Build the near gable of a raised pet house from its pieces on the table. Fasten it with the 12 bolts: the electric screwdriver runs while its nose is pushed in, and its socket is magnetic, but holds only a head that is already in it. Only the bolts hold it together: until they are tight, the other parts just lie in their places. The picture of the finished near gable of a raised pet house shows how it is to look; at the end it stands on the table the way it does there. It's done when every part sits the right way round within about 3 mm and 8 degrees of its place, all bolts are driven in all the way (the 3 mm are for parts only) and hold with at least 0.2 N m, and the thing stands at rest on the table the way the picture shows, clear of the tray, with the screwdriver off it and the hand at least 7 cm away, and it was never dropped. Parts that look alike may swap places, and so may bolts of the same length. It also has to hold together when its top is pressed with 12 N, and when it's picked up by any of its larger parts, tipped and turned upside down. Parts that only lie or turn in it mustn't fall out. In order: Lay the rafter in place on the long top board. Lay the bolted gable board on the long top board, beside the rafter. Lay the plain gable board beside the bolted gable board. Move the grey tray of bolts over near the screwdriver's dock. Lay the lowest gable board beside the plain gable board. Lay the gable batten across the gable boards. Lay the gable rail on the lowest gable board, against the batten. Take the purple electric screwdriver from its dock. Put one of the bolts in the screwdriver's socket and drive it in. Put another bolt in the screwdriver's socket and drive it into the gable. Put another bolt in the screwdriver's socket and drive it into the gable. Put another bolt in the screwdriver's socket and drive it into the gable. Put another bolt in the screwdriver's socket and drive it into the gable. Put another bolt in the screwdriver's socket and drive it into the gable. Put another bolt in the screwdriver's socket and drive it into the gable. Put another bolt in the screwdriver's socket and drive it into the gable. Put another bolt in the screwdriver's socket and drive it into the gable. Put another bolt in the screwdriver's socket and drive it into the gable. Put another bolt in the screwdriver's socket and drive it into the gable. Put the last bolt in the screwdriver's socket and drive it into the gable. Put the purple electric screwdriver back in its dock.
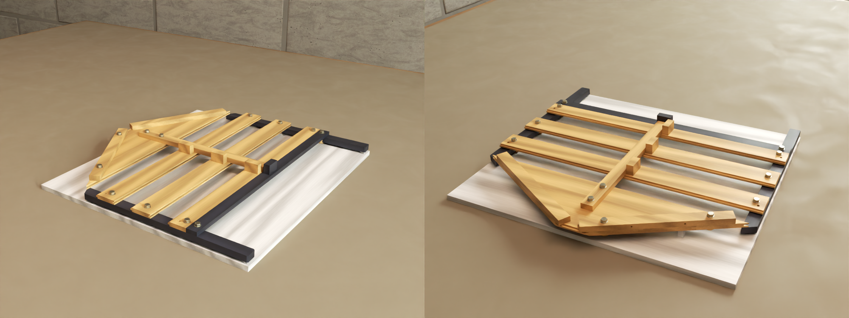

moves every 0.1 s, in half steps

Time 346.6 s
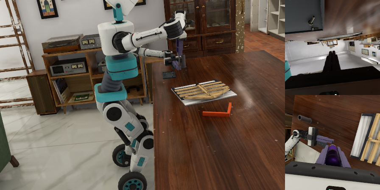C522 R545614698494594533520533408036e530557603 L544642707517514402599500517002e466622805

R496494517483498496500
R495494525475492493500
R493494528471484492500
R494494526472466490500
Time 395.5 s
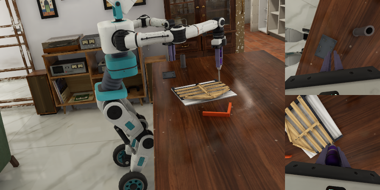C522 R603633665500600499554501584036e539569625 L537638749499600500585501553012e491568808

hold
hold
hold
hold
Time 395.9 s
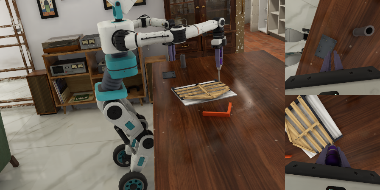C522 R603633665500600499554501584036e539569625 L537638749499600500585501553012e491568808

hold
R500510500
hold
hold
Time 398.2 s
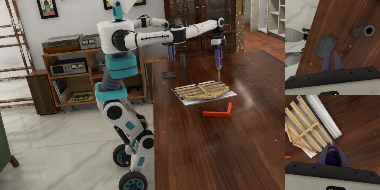C522 R602633665503600498554500584036e538569624 L537638749499600500585501553012e491568808

R476500504497500475500
R472502503498500470500
R473506501498500470500
R473510501497500469500
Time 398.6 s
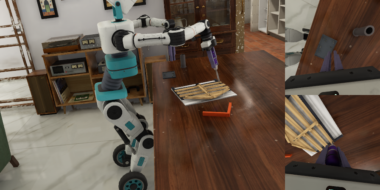C522 R596633666526596496552490585036e534569608 L537638749499600500585501553012e491568808

R475508503497500472500
R486500501500500484500
R497490500
R500468503502502501500
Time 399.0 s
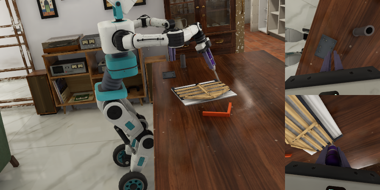C522 R593633666535594495551485585036e532569603 L538638749499600500585501553012e491568808

R496448505500508500500
R483444515502524501500
R470458522502540504500
R459468528502552507500
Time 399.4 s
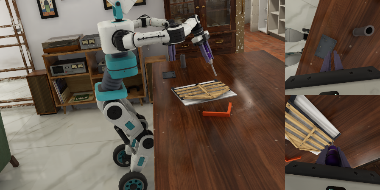C522 R589623669531594489569486571036e534564607 L538638749499600500585501553012e491568808

R454474532504558508500
R449480534504560508500
R450484536505562509500e511482550
R451484538506562508500e506470543
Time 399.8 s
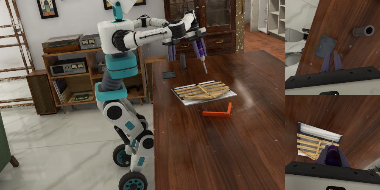C522 R578619677517597481594489531036e537561619 L538638749499600500585501553012e491568808

R453482539508562506500e503462538
R453480539509562505500e499466533
R453480539510562503500e496466527
R453482539509562502500
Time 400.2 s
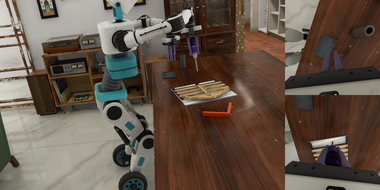C522 R568615685506598482598492484036e537554626 L538638749499600500585501553012e491568808

R453480542509562502500
R453482542510562500500
R456482542511562499500
R456480542511562499500
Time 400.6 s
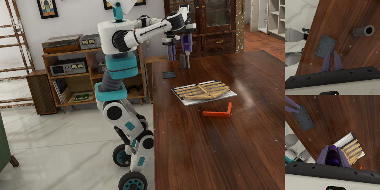C522 R557611694499599489580494441036e537551629 L538638749499600500585501553012e491568808

R456480542510562498500e497480507
R456480542508562496500
R457482540508562496500
R458482538508560496500
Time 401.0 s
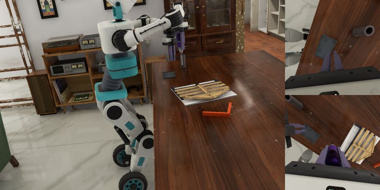C522 R548607703498600496544498410036e536548631 L537638749499600500585501553012e491568808

R463484537507556495500
R474500525505538497500
R488514511503518497500
R497512503
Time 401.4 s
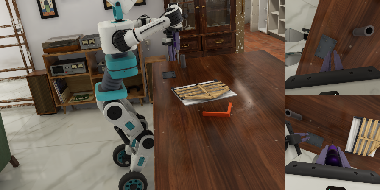C522 R543608707501600500522500402036e535546633 L538638749499600500585501553012e491568808

R500502500500502500500
R500498500
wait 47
L500500500500496500500
L494504501500476500500
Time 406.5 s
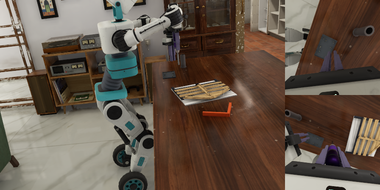C522 R543609707501600500521500402036e535546633 L538638749499600500584501554012e491568808

L490508502500454500500
L485514503500430500500
L482518503500414500500
L482518503500408500500
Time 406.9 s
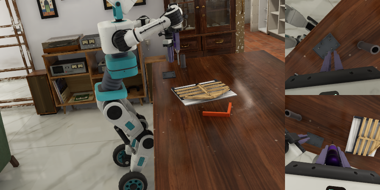C522 R543609707501600500521500402036e535546633 L534641750499600499549501587012e489570810

L482518503500406500500
L481520505500406500500e490502510
L482520506500406500500
L485518503500404500500
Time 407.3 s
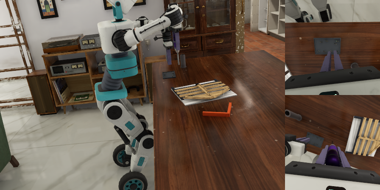C522 R543608707501600500521500402036e535546633 L530645751500600499480501598012e487571812

L482520503500404500500
L482518503500406500500
L482518503500406500500
L482518503500406500500
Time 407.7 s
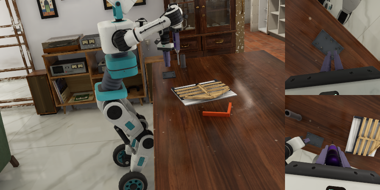C522 R543609707501600500521500402036e535546633 L526649751501600499420501560012e485574814

L481520505502410501500e492508506
L485522503500426500500
L490526502500446500500
L494530501500470500500
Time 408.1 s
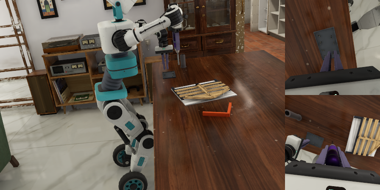C522 R543609707501600500521500402036e535546633 L523654752501600500400501508012e483577815

L498530499500488500500
L498518499
hold
L500500500
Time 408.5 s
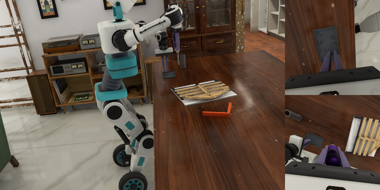C522 R543609707501600500521500402036e535546633 L523658752501600500400501503012e483579815

hold
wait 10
L500502500499498502500
L503504497499494502500
L504508495500492503500
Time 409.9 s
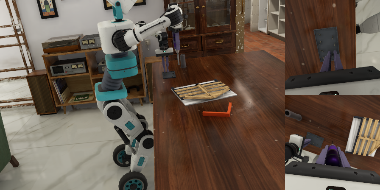C522 R543609707501600500521500402036e535546633 L523659751500600499400500500012e483579814

L501508496
L500508497
L500508500
L500506500
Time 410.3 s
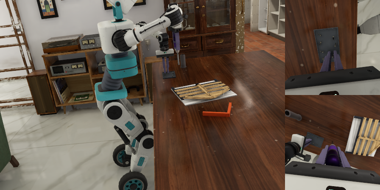C522 R543609707501600500521500402036e535546633 L523661751499600500400499499012e485580813

L499504502
L499506502
L500506500
L500504500
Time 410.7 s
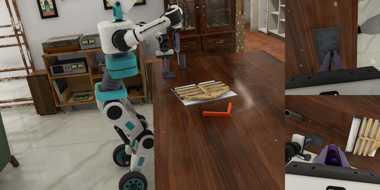C522 R543609707501600500521500402036e535546633 L523662751499600500400499499012e484581813

L500504500
L500504500
L500502503
L499502504
